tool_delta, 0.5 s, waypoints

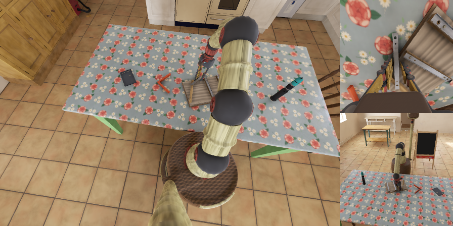R 231 824 666, -13 98 -14, 73 0 -69, 26. Base. Camera 1623, 0 92 40, 100 0 0

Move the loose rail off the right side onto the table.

R500500500500500500474 B500500500
